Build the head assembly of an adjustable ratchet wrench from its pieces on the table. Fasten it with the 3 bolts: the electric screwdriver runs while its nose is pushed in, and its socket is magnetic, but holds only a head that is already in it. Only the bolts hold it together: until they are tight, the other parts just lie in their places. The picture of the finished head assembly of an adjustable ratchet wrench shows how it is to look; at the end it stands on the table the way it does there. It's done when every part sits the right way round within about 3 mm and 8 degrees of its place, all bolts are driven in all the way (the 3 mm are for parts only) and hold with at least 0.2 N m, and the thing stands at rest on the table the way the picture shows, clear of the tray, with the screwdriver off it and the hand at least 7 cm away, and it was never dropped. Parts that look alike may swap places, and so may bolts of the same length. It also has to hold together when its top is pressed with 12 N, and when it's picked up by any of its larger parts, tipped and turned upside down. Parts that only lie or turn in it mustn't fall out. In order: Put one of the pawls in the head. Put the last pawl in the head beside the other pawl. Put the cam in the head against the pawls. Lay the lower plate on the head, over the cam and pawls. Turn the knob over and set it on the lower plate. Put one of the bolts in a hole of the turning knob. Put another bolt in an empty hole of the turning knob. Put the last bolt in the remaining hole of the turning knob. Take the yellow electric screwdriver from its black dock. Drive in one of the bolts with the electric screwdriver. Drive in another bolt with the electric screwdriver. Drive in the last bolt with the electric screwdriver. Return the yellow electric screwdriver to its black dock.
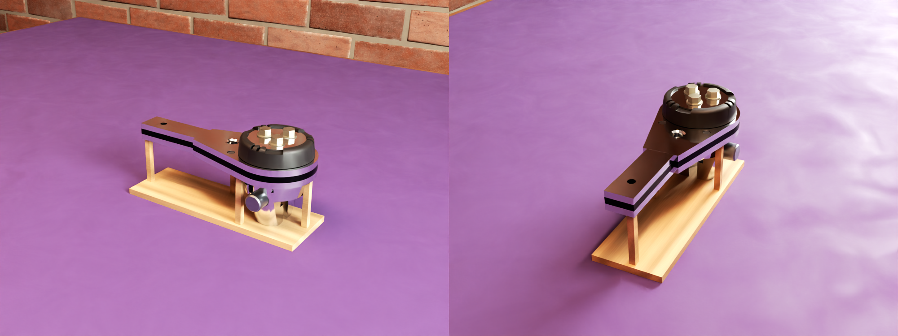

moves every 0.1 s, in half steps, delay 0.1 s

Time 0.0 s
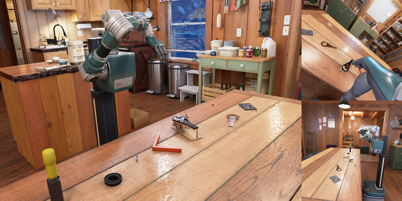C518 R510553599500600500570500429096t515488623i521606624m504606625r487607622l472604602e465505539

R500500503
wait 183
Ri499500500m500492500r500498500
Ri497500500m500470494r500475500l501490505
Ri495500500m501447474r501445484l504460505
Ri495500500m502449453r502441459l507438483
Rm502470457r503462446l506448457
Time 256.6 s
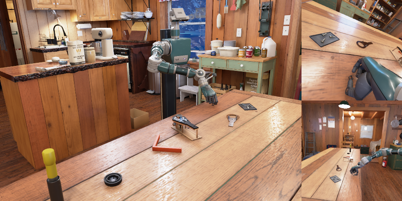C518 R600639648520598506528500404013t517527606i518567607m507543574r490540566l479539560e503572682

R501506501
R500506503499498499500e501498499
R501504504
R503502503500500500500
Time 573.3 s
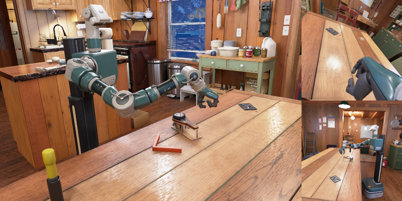C518 R568606541498599517599499517007t517532606i518563608m506544574r490540566l479539560e471585508

B511535500
B513542500
B515549500
B516554500
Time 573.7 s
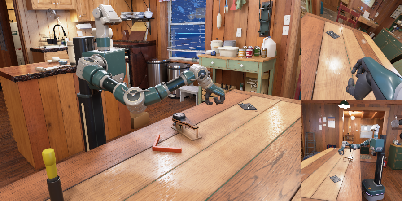C518 R581606554498599517599500517007t517532606i518563608m506544574r490540566l479539560e484585521

B518559500
B519563500
B520565500
B520567500
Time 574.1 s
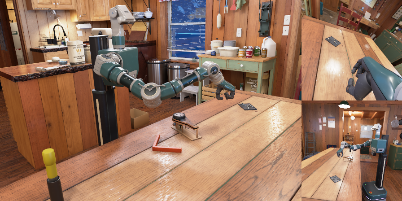C518 R601606574497599517599500517007t517532606i518563608m506544574r490540566l479539560e503585541

B521568500
B521567500
B520565500
B519563500
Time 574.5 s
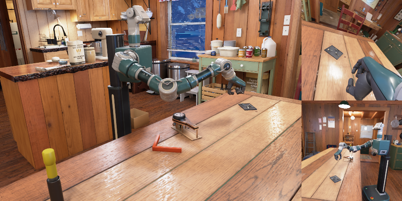C518 R622606596497599517599500517007t517532606i518563608m506544574r490540566l479539560e524585563

B518560500
B517555500
B515549500
B513543500
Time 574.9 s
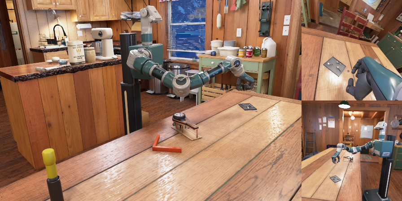C518 R640606614497599517599500517007t517532606i518563608m506544574r490540566l479539560e542585581

B511536500
B509528500
B506520500
B503512500
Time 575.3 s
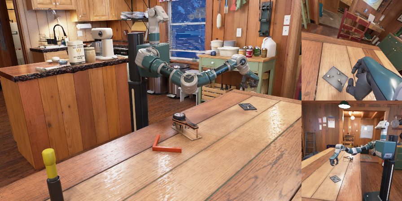C518 R649607624497599517599500517007t517532606i518563608m506544574r490540566l479539560e551585590

hold
hold
hold
hold
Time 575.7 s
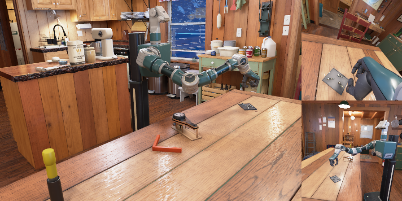C518 R650606624498599517599500517007t517532606i518563608m506544574r490540566l479539560e552585591

hold
hold
hold
hold
hold
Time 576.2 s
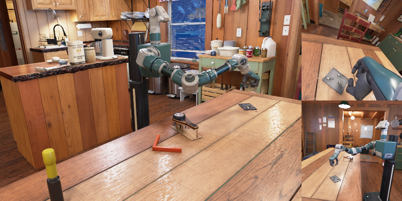C518 R650606624498599517599500517007t517532606i518563608m506544574r490540566l479539560e552585591

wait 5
R499504501
R499510501
R497524500
R496538498
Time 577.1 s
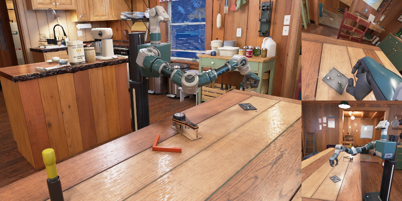C518 R650609624497599517599500517007t517532606i518563608m506544574r490540566l479539560e551587591

R496554498
R494566497
R494566497
R496558498
